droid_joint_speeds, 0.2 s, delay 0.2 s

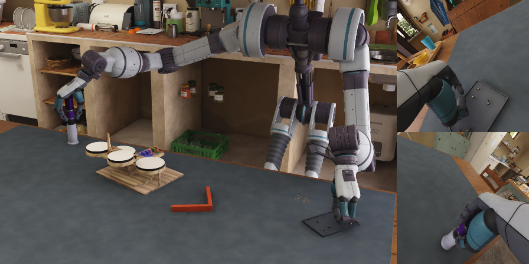R joints 13 65 28 91 46 -69 36, 582 -832 884, 2 0 -100, 72 -70 1, 27, tips 22 34 153, 34 81 154, 9 82 154. L joints 46 13 0 108 -4 -90 28, 753 330 789, 4 -2 -100, -88 -47 -3, 0, tips 24 -45 133, 27 -72 135, 8 -54 93. Torso joints 421. Base. Camera 2017 472 1547, -84 -41 -37, -44 90 0

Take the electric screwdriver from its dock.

[0.00, 0.00, 0.00, 0.00, 0.00, 0.00, 0.00, 0.90, -0.003, -0.021, 0.009, 0.000, 0.008, 0.000, 0.001, 0.007, 0.004, 0.00, 0.00, 0.00, 0.00, 0.00, 0.00, 0.00, 1.00, 0.000, 0.000, 0.000, 0.000, 0.000, 0.000, 0.000, 0.000, 0.000, 0.000, 0.000, 0.000, 0.00]
